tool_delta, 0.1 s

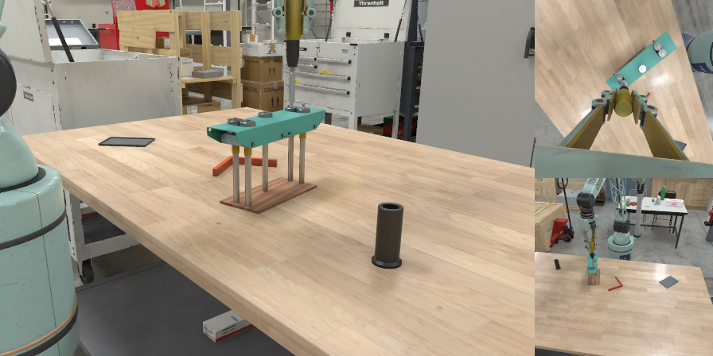R 56 8 1158, 0 100 0, -100 0 -9, 34. Base. Camera 371, 0 30 96, 100 0 0

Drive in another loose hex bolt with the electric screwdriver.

R500500505500500500466
